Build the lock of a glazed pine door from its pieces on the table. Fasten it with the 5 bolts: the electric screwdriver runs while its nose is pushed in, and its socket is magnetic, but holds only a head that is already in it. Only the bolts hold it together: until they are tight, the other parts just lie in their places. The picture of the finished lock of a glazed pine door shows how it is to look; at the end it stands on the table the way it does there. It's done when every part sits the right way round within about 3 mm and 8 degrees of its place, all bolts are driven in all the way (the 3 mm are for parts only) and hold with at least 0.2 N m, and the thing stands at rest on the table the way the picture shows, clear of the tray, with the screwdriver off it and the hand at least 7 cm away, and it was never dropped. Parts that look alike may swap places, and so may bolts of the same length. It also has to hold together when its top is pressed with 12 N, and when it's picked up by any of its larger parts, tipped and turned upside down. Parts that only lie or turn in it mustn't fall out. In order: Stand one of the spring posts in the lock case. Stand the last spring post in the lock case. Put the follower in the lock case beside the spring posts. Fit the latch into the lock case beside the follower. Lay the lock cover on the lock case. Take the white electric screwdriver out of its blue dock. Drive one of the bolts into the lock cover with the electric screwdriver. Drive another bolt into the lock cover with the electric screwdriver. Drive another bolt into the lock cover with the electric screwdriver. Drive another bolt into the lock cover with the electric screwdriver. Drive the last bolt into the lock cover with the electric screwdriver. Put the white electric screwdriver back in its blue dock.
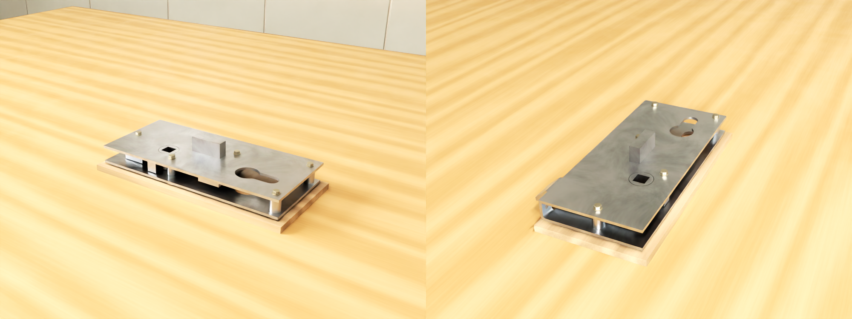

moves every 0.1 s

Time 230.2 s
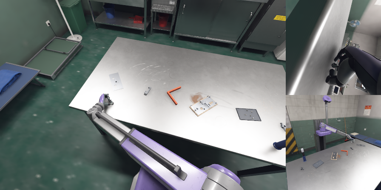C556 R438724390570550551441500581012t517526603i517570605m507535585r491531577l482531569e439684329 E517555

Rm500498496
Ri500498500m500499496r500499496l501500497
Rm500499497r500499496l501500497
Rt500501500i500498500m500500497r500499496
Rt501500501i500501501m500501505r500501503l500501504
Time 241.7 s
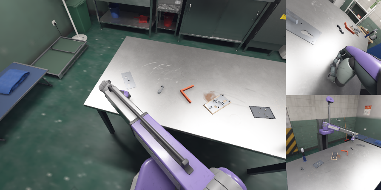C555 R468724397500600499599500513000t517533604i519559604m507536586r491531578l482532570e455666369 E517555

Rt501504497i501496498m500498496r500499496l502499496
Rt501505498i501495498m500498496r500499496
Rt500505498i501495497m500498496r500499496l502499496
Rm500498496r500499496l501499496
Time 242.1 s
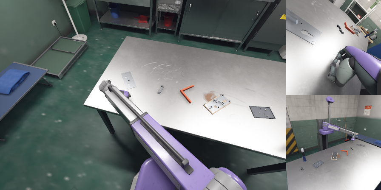C555 R468724397500600499599500513000t518535604i519559604m507533581r492530574l483531565e455666369 E517555

Rm500499496r500499496l501499496
Rm500499496r500499496l501499496
Rm500499496r500499496l501500496
Rm500499496r500499496
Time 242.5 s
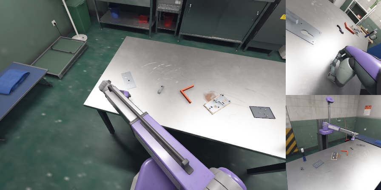C555 R468724397500600499599500513000t518535604i519559604m507532576r492529570l484530560e455666369 E517555

Rm500499496r500499496
Rm500500497r500499496l500501498
Rm500500497r500500496
E490500
Rm500501498 E465500
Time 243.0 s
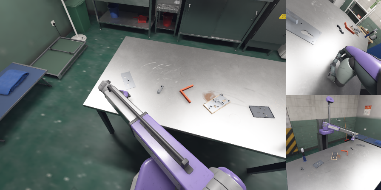C555 R467724396500600499599500514000t518535604i519559604m507532572r492528565l483531557e455666369 E516555

Rm500501498r500501498 E436500
E416500
Rr500501498 E418500
E442500
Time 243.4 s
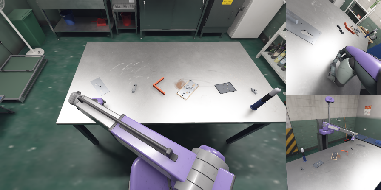C555 R419723380500600499591500541000t518535604i519559604m507533570r492529565l483531557e415665350 E498555

Ri500495498
hold
hold
hold
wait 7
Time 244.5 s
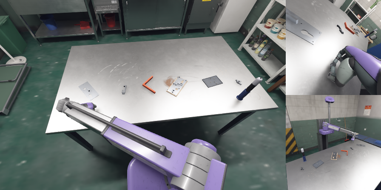C555 R404723370500600499586500551000t518535604i519559604m507533570r492529564l483531557e403665340 E494555

R501498499
R501496499
R502491501
R504486505501499500500
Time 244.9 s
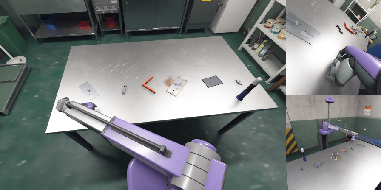C555 R404721370500600499586500551000t518535604i519559604m507533570r492529564l483531557e403664340 E494555

R509482511500496500500t499504497
R516480518500493500500
R524480526500489500500
R532484531501485500500t500504497
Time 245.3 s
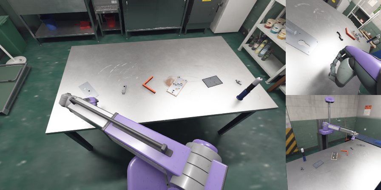C555 R410715378500600499581501559000t517535604i519560604m507533570r492529564l483531557e409658344 E494555

R538488534500482500500
R543492536500480499500
R546494535501479499500
R548496533501479500500i501494497
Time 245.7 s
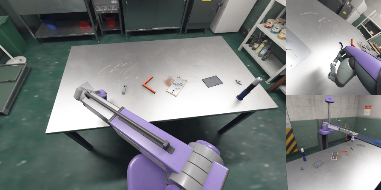C555 R426712391500600499563501578000t517535604i519559604m507533570r492529564l483531557e427655350 E494555

R549496530501479500500
R549497529501479500500
R549497528501478500500
R549497527501478500500
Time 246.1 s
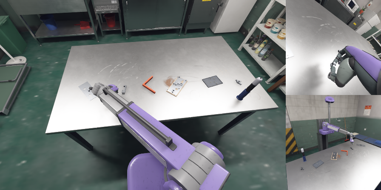C555 R443711402500600499539501592000t517535604i519559604m507533570r492529564l483531557e450654356 E494555

R548497525501479500500
R549498523501479500500
R549499521500479500500
R549499519500479500500
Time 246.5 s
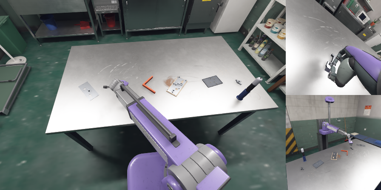C555 R461711410500600499512501599000t517535604i519559604m507533570r492529564l483531557e472653361 E494555

R549500518501479500500
R552501518501479500500
R555501518501479499500
R557500519500480499500
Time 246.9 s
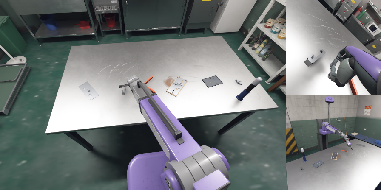C555 R480711417500600500484500599000t517535604i519559604m507533570r492529564l483531557e494653366 E494555

R558499518500480499500
R559499516500481500500
R560500514500481500500
R561501513500482500500
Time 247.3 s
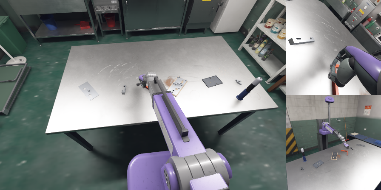C555 R502711423499600499460500592000t517536604i519559604m507533570r492529564l483531557e517653374 E494555

R561501514500483499500
R558502513500484499500
R557502512500485499500
R557503511500486500500
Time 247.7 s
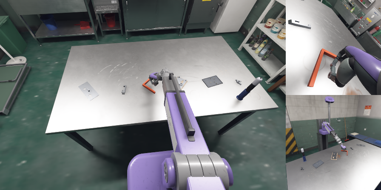C555 R523712428499600500442500582000t517536604i519559604m507533570r492529564l483531557e539655382 E494555

R558503510500487500500
R560503508499488499500
R562503505499489499500
R562504503499490499500
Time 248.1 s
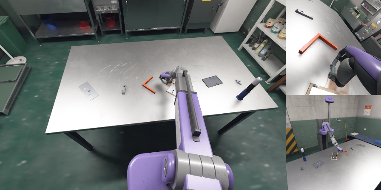C555 R546714431499600500430500571000t517536604i519559604m507533570r492529564l483531557e561656388 E494555

R557504501500491500500
R550503500500492500500
R541503499500494500500
R529502499499496499500
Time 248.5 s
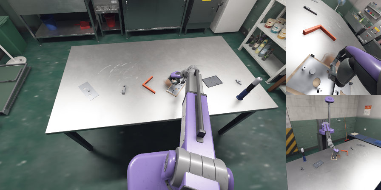C555 R564715431499600501423499564000t517536604i519559604m507533570r492529564l483531557e579658392 E494555

R518502499499498499500
hold
hold
R500499500
hold
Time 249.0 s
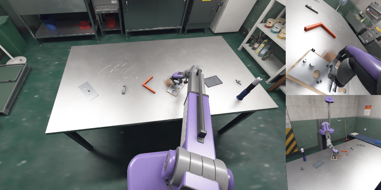C555 R567716431500600500423500563000t517536604i519559604m507533570r492529564l483531557e583658393 E494555

hold
hold
hold
hold
R500499499
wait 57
Rt501503498
hold
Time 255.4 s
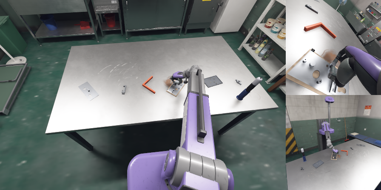C555 R567716431500600500423500563000t517536604i519559604m507533570r492529564l483531557e583658393 E494555

hold
Rt500503498
hold
hold
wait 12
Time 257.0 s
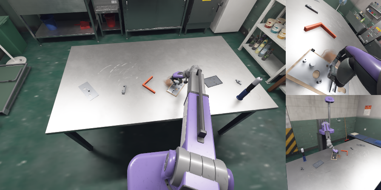C555 R567716431500600500423500563000t518536604i519559604m507533570r492529564l483531557e583658393 E494555

Rt499503498
hold
hold
hold
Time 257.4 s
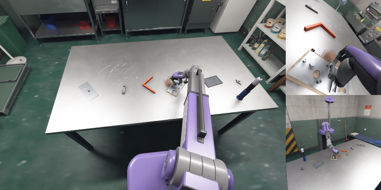C555 R567716431500600500423500563000t517536604i519559604m507533570r492529564l483531557e583658393 E494555

hold
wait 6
R500499499500499500500
R498500499498499501500
R497502498496499502500
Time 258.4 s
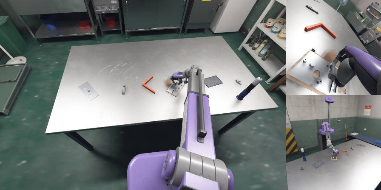C555 R567716431499600498422500563000t517536604i519559604m507533570r492529564l483531557e583658393 E494555

R496505497495499502500
R497509496496499502500
R497510497
R499509498
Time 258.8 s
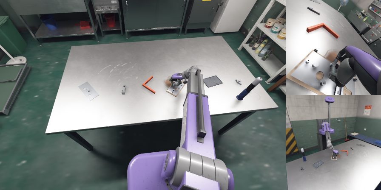C555 R565719430497600494421501562000t517536604i519559604m507533570r492529564l483531557e583661395 E494555

R499506499
R500505499
R499503499
R500502500
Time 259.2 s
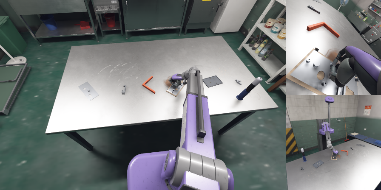C555 R565721429497600494421501562000t517536604i519559604m507533570r492529564l483531557e583663395 E494555

hold
R500502500
hold
R499502499
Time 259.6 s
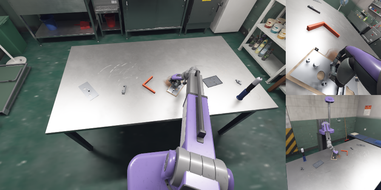C555 R565721430497600494421501562000t517536604i519559603m507533570r492529564l483531557e583663395 E494555

Rt500503498
hold
hold
hold
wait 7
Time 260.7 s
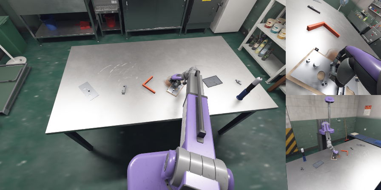C555 R565721430497600494421501562000t517536604i519559603m507533570r492529564l483531557e583663395 E494555

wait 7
R500501499
hold
hold
R501501499
hold
R501501500
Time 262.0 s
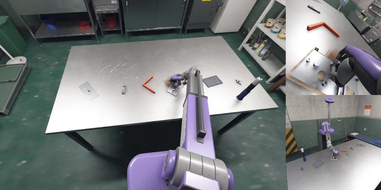C555 R565721430497600494421501562000t517536604i519559603m507533570r492529564l483531557e583663395 E494555

hold
R500501500
hold
R499502499
R500502498
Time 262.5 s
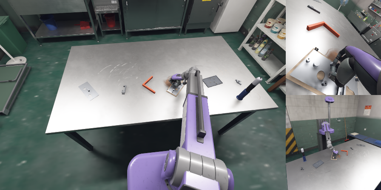C555 R565721430497600494422501562000t517536604i519558603m507533570r492529564l483531557e583663395 E494555

hold
R501502499
hold
hold
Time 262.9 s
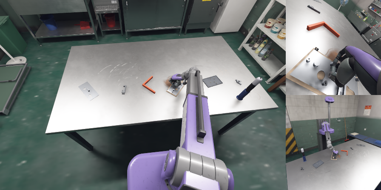C555 R565722430497600494421501562000t517536603i519559603m507533570r492529564l483531557e583664395 E494555

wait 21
R501501499
hold
R501501500
hold
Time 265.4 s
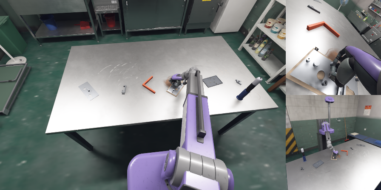C555 R565721430497600494422501562000t518536603i519559603m507533570r492529564l483531557e583663395 E494555

R502501501
hold
R501501501
R500501500
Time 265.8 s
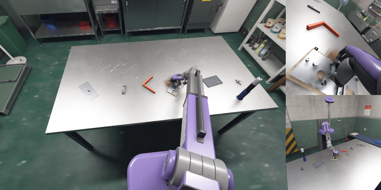C555 R566722430497600494422501562000t519536603i519558603m507533570r492529564l483531557e583664396 E494555

R499501499
hold
R500501498
hold
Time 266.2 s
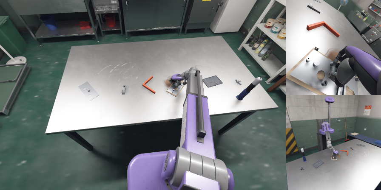C555 R565722430497600494422501562000t518536603i519558603m507533570r492529564l483531557e583664395 E494555

R501501497
R501501498
R502502500
Rt500502499
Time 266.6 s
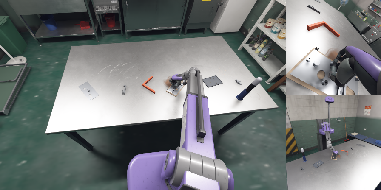C555 R566722430497600494421501562000t518536603i519558603m507533570r492529564l483531557e583664395 E494555

R501501501
R500501500t499502499
hold
hold
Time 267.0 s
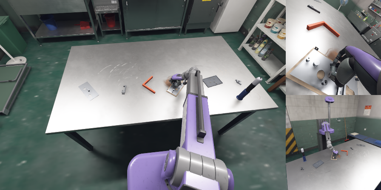C555 R566722430497600494421501562000t518536603i519558603m507533570r492529564l483531557e583664395 E494555

hold
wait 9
Rt498502499
hold
hold
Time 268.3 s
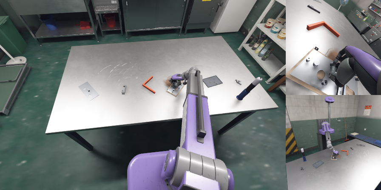C555 R566722430497600494421501562000t518537603i519558603m507533570r492529564l483531557e583664395 E494555

hold
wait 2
R500502500
hold
hold
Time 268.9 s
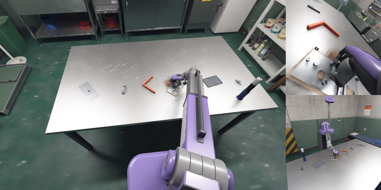C555 R566722430497600494422501562000t518537603i519558603m507533570r492529564l483531557e583664395 E494555

R500501500500500499500
R500501499501500498500
R500501499502499497500
R500501499503499497500
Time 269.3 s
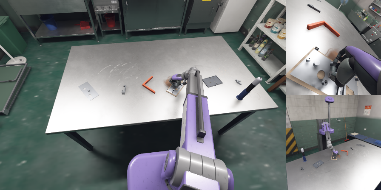C555 R566722430499600495422502562000t517537603i519558603m507533570r492529564l483531557e582663395 E494555

R500501500503499497500
R499501500502500497500
R499501500502500497500
R499502500502500497500
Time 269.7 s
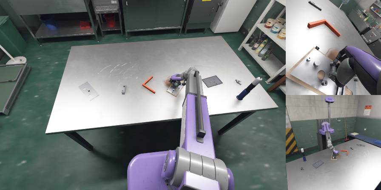C555 R565722430503600498421503562000t517537603i519558603m507533570r492529564l483531557e581663393 E494555

R500502499503500497500
R500502499503500497500
R500502499503500496500
R501502499502499496500
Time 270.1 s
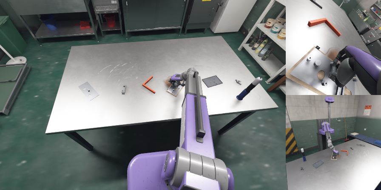C555 R565722430506600502422504562000t517537603i519558603m507533570r492529564l483531557e579662392 E494555

R500502499502499496500
R500502499502500497500
R500502499503500497500
R500502499503500497500
